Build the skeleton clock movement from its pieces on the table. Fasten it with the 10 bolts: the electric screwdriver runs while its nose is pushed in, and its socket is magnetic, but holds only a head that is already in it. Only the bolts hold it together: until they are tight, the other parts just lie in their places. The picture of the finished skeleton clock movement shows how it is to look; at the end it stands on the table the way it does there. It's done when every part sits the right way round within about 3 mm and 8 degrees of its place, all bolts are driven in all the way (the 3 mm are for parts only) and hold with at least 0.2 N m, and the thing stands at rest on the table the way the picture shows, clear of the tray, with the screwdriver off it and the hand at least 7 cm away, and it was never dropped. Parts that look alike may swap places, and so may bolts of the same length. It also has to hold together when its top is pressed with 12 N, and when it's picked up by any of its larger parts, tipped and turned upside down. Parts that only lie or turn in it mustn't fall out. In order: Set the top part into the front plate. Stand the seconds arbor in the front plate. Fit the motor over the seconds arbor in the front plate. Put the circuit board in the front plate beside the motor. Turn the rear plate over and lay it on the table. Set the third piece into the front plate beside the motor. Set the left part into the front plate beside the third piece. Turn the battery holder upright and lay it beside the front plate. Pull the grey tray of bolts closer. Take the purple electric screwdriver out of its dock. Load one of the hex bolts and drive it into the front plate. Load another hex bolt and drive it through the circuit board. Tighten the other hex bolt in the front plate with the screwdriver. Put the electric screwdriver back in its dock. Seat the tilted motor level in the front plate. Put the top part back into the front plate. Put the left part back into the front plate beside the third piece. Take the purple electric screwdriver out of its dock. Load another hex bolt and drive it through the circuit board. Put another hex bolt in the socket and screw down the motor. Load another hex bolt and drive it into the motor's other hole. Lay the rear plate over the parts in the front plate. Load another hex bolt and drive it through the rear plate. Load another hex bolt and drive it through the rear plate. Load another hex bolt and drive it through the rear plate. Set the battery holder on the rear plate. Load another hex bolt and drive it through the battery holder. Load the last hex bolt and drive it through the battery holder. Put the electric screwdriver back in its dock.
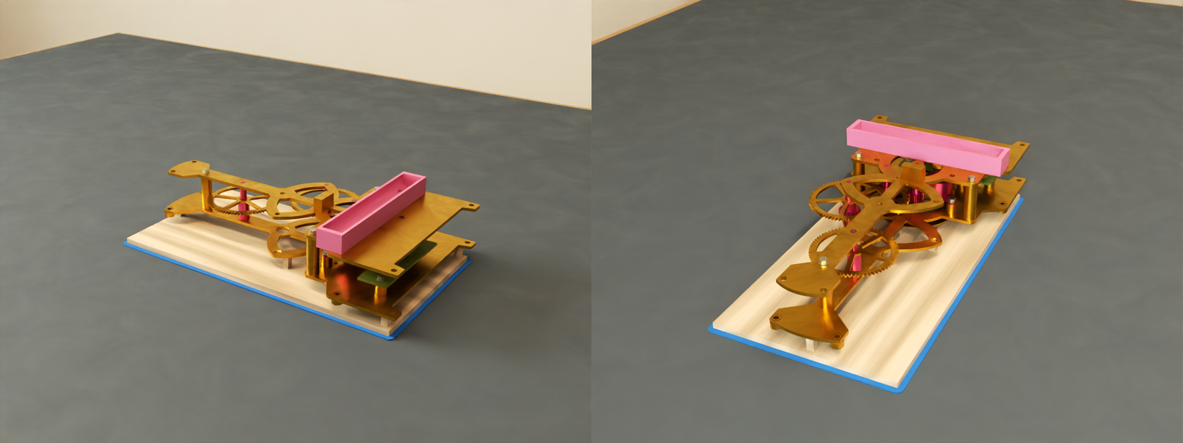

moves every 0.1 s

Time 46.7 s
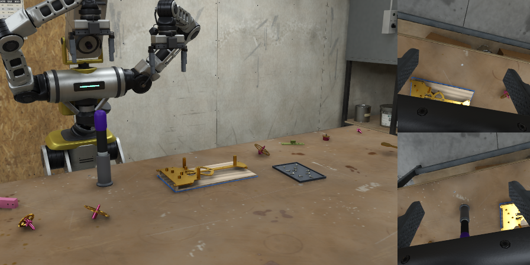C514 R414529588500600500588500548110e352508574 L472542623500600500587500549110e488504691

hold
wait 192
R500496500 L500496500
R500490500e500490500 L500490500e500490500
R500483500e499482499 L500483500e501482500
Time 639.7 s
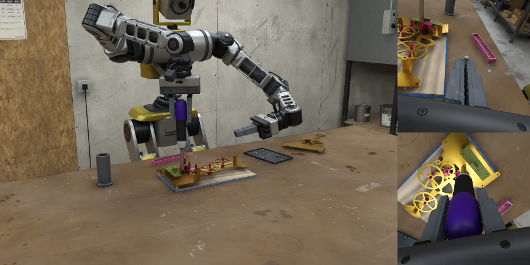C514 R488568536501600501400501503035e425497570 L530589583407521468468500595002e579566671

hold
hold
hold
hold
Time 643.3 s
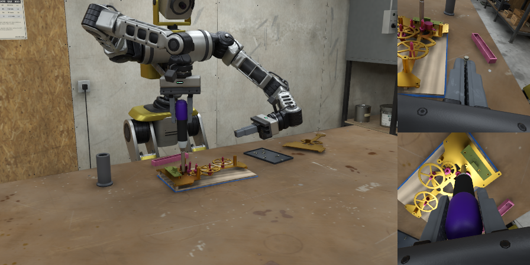C514 R488568537502600500400502503035e425497570 L530589583407521468468500595002e579566671

R496503501
R496503500
R496503499
R496503499
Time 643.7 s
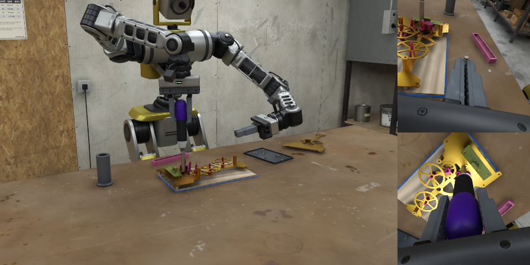C514 R488568537503600501400503502035e424497570 L530589583407521468468500595002e579566671

R496503498
R497503498
R498503498
R499503499
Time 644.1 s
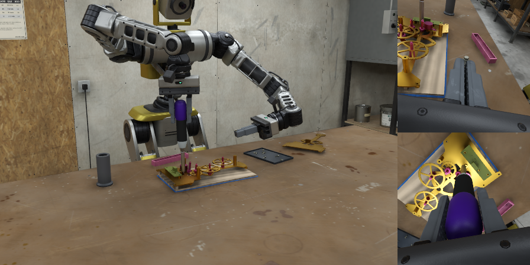C514 R488568536503600502400503502035e424498570 L530589583407521468468500595002e579566671

R499503499
R499504500
R499503500
R499503501
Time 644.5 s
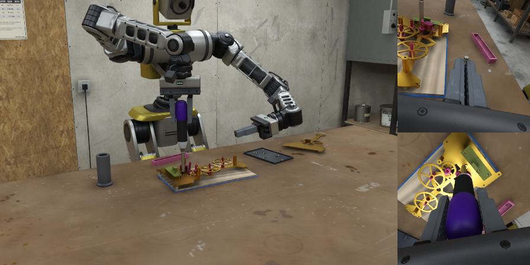C514 R488568536502600502400502503035e425498569 L530589583407521468468500595002e579566671

R498503501
R497503501
hold
R497503500
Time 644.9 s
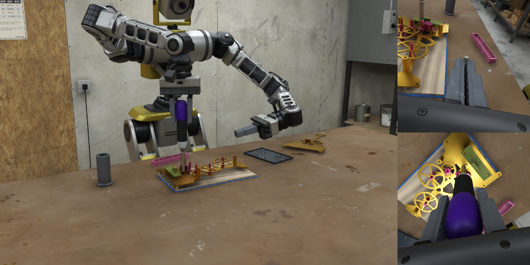C514 R488568537502600501400502502035e425498570 L530589583407521468468500595002e579566671

hold
hold
hold
R497504500
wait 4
R498504500
hold
hold
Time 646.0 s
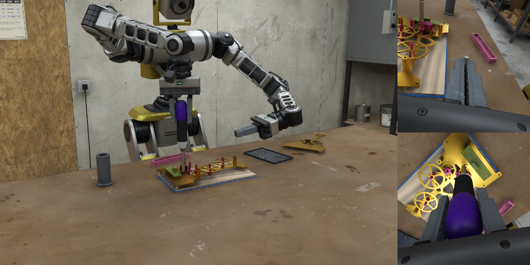C514 R488568536502600501400502502035e425498570 L530589583407521468468500595002e579566671

hold
hold
R497505500
hold
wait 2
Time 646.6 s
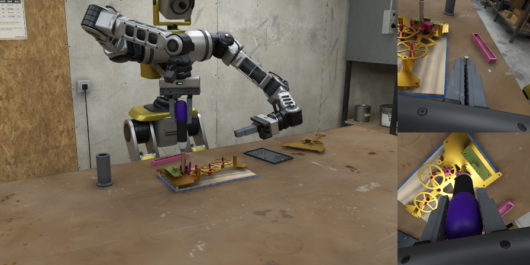C514 R488568536502600501400502502035e425498570 L530589583407521468468500595002e579566671

hold
hold
hold
hold
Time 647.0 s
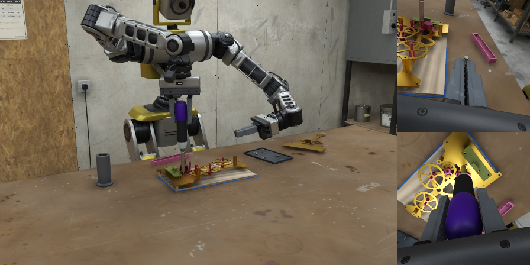C514 R488568536502600501400502502035e425498570 L530589583407521468468500595002e579566671

hold
hold
hold
hold
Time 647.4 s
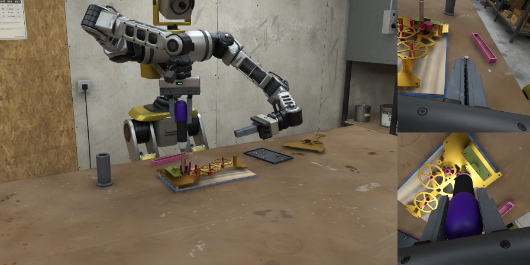C514 R488568536502600501400502502035e425498570 L530589583407521468468500595002e579566671

R498505500
hold
hold
hold
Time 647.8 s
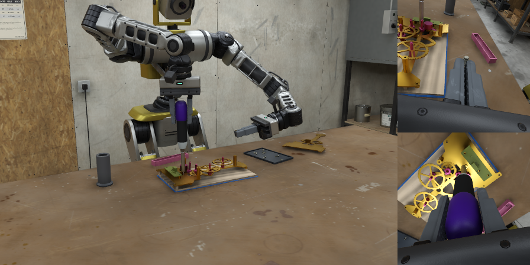C514 R488569536502600501400502502035e425498569 L530589583407521468468500595002e579566671

hold
hold
hold
hold
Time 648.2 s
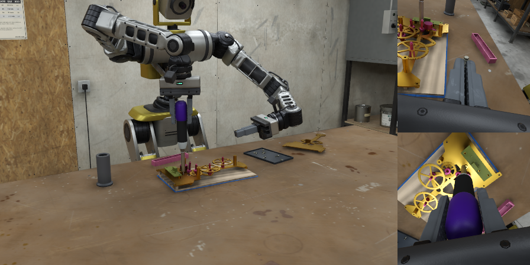C514 R488569536502600501400502502035e425498569 L530589583407521468468500595002e579566671

hold
hold
hold
hold
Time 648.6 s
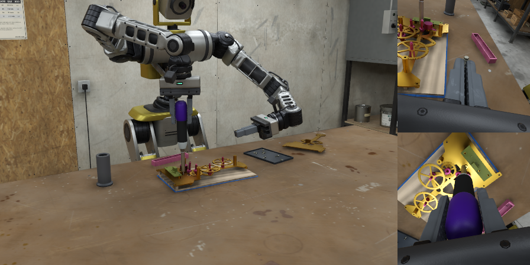C514 R488569536502600501400502502035e425498569 L530589583407521468468500595002e579566671

hold
hold
hold
hold
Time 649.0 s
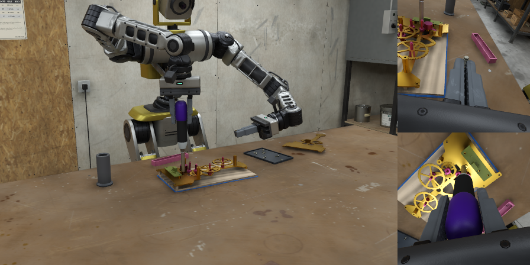C514 R488569536502600501400502502035e425498569 L530589583407521468468500595002e579566671

hold
hold
hold
hold
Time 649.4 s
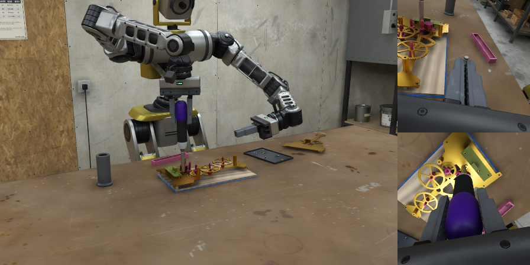C514 R488569536502600501400502502035e425498569 L530589583407521468468500595002e579566671

hold
hold
hold
hold
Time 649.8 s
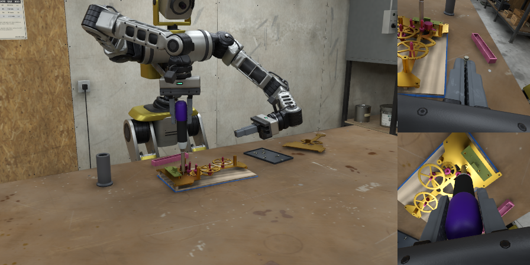C514 R488569536502600501400502502035e425498569 L530589583407521468468500595002e579566671

hold
hold
hold
hold
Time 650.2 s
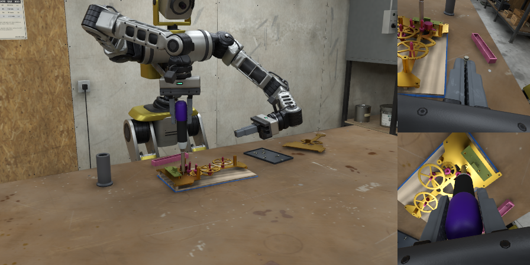C514 R488569536502600501400502502035e425498569 L530589583407521468468500595002e579566671

hold
hold
hold
hold
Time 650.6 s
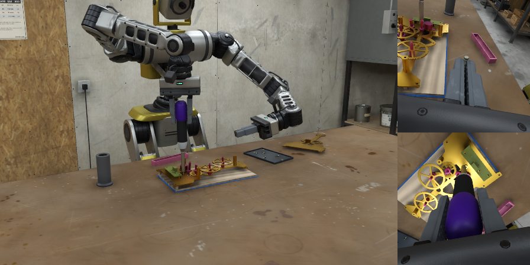C514 R488569536502600501400502502035e425498569 L530589583407521468468500595002e579566671

hold
hold
hold
hold
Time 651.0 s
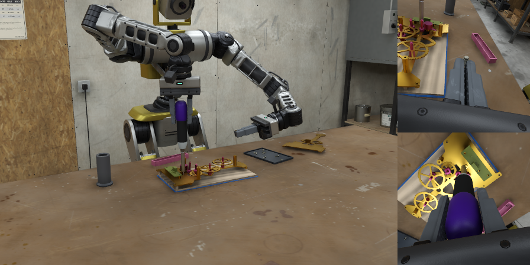C514 R488569536502600501400502502035e425498569 L530589583407521468468500595002e579566671

hold
hold
hold
hold
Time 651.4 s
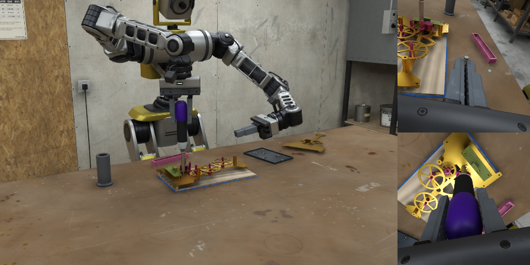C514 R488569536502600501400502502035e425498569 L530589583407521468468500595002e579566671

hold
hold
hold
hold
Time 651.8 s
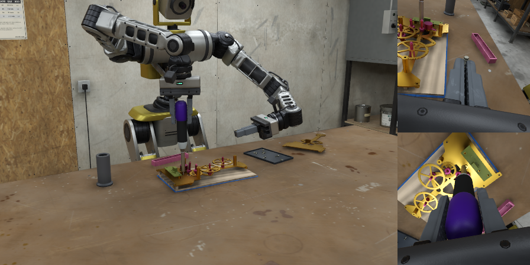C514 R488569536502600501400502502035e425498569 L530589583407521468468500595002e579566671

hold
hold
hold
hold
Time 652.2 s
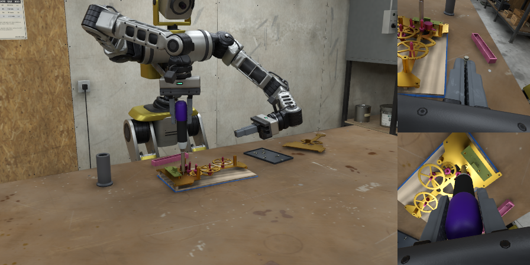C514 R488569536502600501400502502035e425498569 L530589583407521468468500595002e579566671

hold
hold
hold
hold
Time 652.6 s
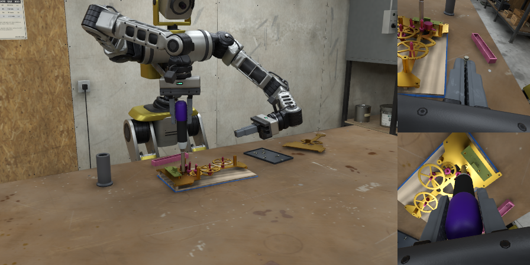C514 R488569536502600501400502502035e425498569 L530589583407521468468500595002e579566671

hold
hold
hold
hold
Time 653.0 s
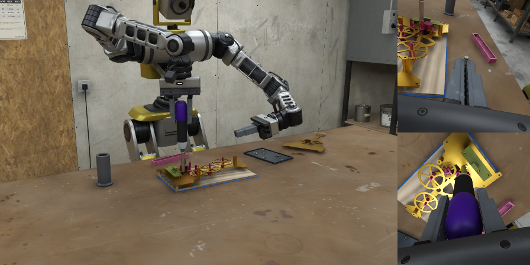C514 R488569536502600501400502502035e425498569 L530589583407521468468500595002e579566671

hold
hold
hold
hold
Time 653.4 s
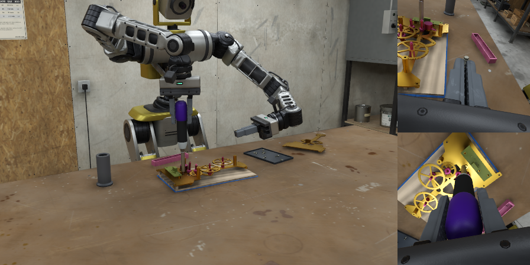C514 R488569536502600501400502502035e425498569 L530589583407521468468500595002e579566671

hold
hold
hold
hold
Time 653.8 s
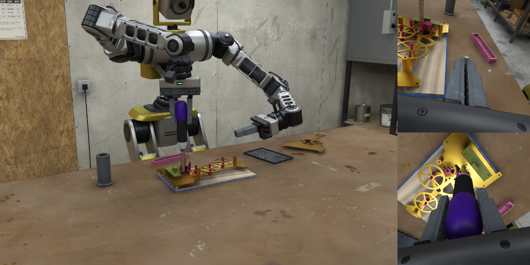C514 R488569536502600501400502502035e425498569 L530589583407521468468500595002e579566671

hold
hold
hold
hold
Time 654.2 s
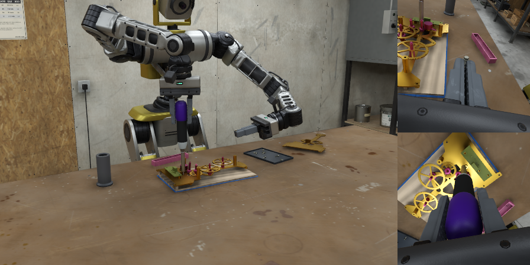C514 R488569536502600501400502502035e425498569 L530589583407521468468500595002e579566671

hold
hold
hold
hold
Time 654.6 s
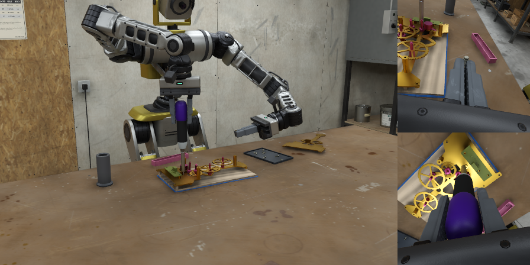C514 R488569536502600501400502502035e425498569 L530589583407521468468500595002e579566671

hold
hold
hold
hold
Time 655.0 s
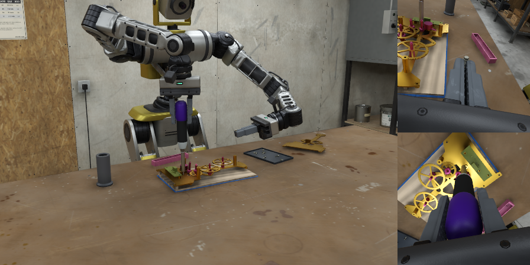C514 R488569536502600501400502502035e425498569 L530589583407521468468500595002e579566671

hold
hold
hold
hold
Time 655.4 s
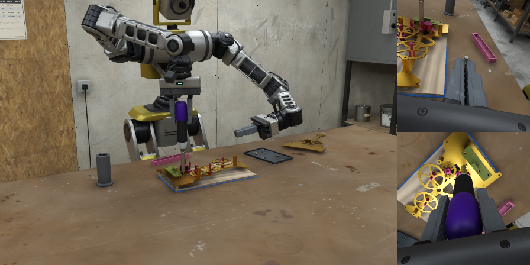C514 R488569536502600501400502502035e425498569 L530589583407521468468500595002e579566671

hold
hold
hold
hold
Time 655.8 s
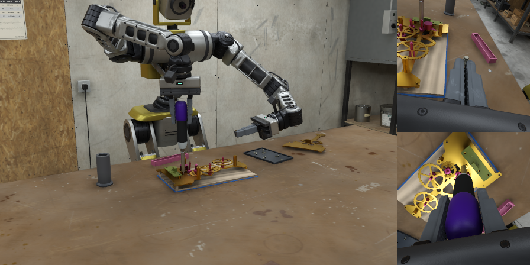C514 R488569536502600501400502502035e425498569 L530589583407521468468500595002e579566671

hold
hold
hold
hold
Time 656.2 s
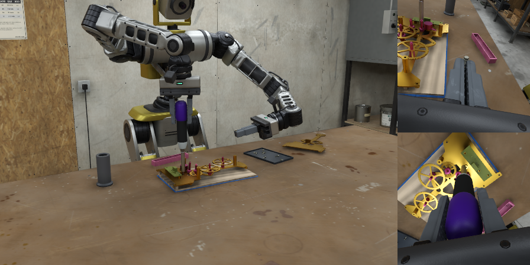C514 R488569536502600501400502502035e425498569 L530589583407521468468500595002e579566671

hold
hold
hold
hold
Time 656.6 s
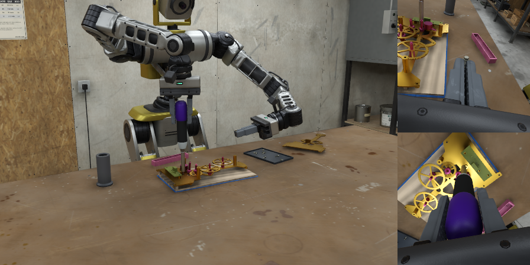C514 R488569536502600501400502502035e425498569 L530589583407521468468500595002e579566671

hold
hold
hold
hold
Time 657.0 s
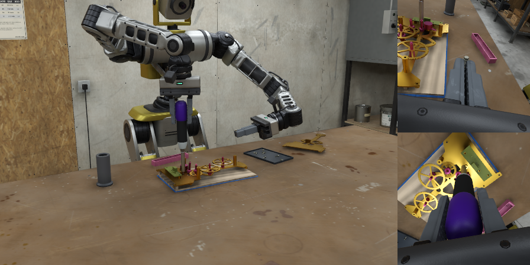C514 R488569536502600501400502502035e425498569 L530589583407521468468500595002e579566671

hold
hold
hold
hold
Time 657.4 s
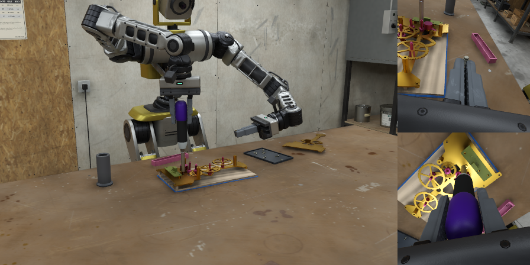C514 R488569536502600501400502502035e425498569 L530589583407521468468500595002e579566671

hold
hold
hold
hold
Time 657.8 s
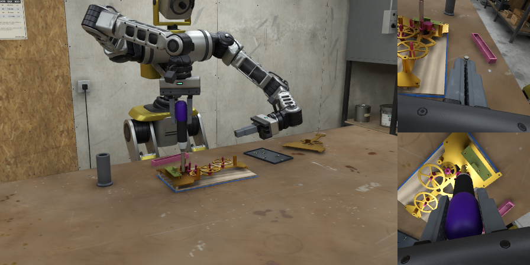C514 R488569536502600501400502502035e425498569 L530589583407521468468500595002e579566671

hold
hold
hold
hold
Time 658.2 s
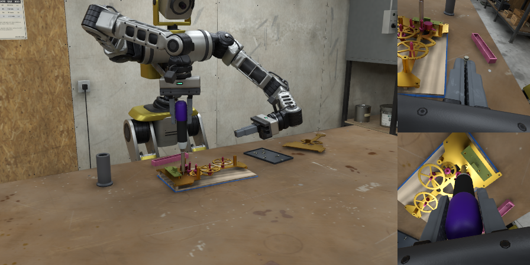C514 R488569536502600501400502502035e425498569 L530589583407521468468500595002e579566671

hold
hold
hold
hold
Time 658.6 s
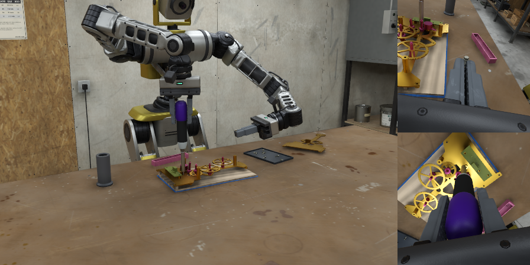C514 R488569536502600501400502502035e425498569 L530589583407521468468500595002e579566671

hold
hold
hold
hold
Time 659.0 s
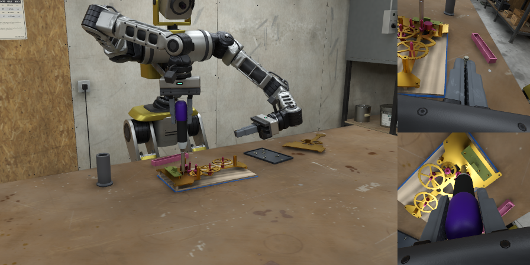C514 R488569536502600501400502502035e425498569 L530589583407521468468500595002e579566671

hold
hold
hold
hold
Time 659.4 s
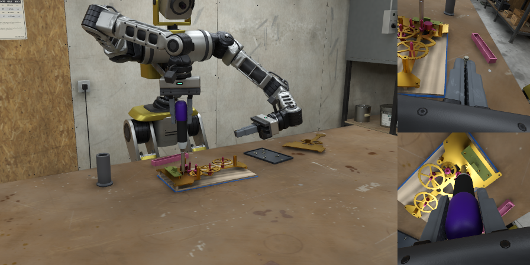C514 R488569536502600501400502502035e425498569 L530589583407521468468500595002e579566671

hold
hold
hold
hold
